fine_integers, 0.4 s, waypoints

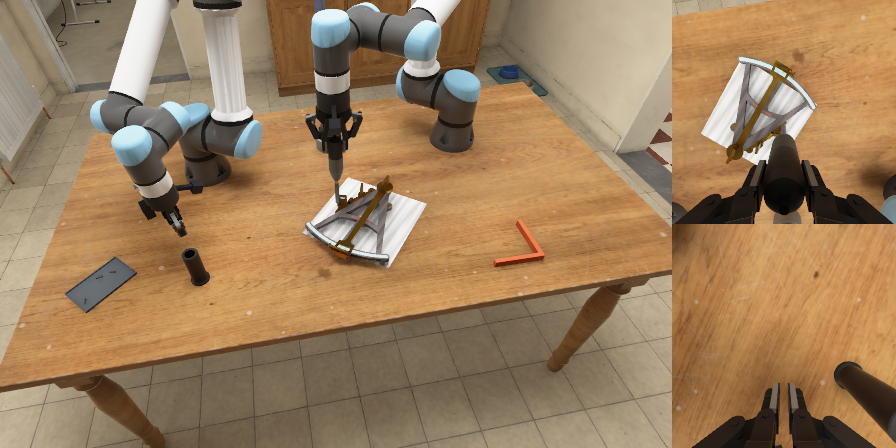R 403 -459 858, -7 4 -100, 91 41 -5, 8. L 362 -38 1026, 1 0 -100, -14 -99 0, 37. Camera 1204 -166 1625, -69 10 -72, 17 98 -3
40299,-45875,85814,-16665,-25614,42,846,36212,-3843,102590,31340,-2157,141,3672

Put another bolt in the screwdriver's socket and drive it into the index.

40978,-54208,85065,-21450,-25879,3749,951,36119,-3695,101729,31358,-2165,131,2692
